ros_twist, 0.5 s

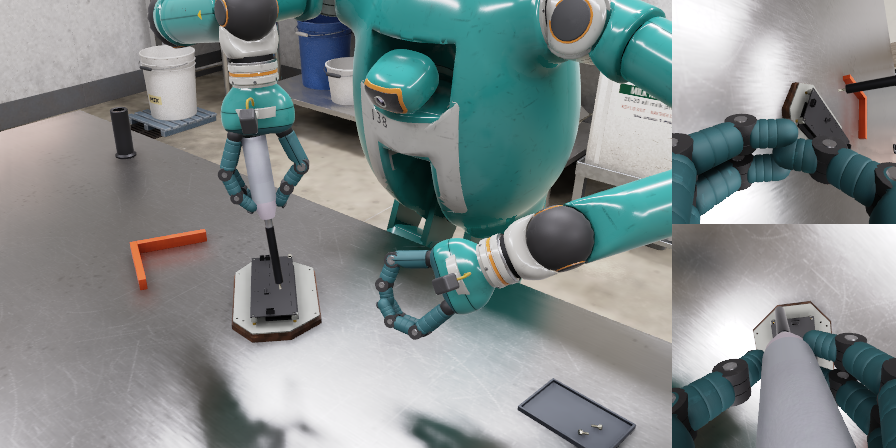R 487 35 219, 6 13 -99, 68 -73 -5, 18, tips 0 -17 143, 12 19 145, -12 16 145. L 456 202 110, 39 -76 -52, -20 -62 76, 0, tips 0 3 128, 12 -1 129, -12 -3 130. Base. Camera 1029 642 608, -66 -59 -47, -66 75 -1

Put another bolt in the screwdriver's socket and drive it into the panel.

right_twist: {linear: {x: 0.017, y: -0.052, z: -0.065}, angular: {x: -0.28, y: -0.01, z: 0.34}}
right_gripper: {position: 0.004}
right_thumb: {thumb_x: 0.000, thumb_y: 0.000, thumb_z: 0.000}
right_index: {index_x: 0.000, index_y: 0.000, index_z: 0.000}
right_middle: {middle_x: 0.000, middle_y: 0.000, middle_z: 0.000}
left_twist: {linear: {x: -0.038, y: 0.121, z: -0.018}, angular: {x: -0.10, y: 0.98, z: 0.70}}
left_gripper: {position: 0.008}
left_thumb: {thumb_x: 0.000, thumb_y: 0.029, thumb_z: 0.007}
left_index: {index_x: 0.000, index_y: -0.025, index_z: 0.003}
left_middle: {middle_x: 0.000, middle_y: -0.026, middle_z: 0.005}
cmd_vel: {linear: {x: 0.000, y: 0.000}, angular: {z: 0.000}}
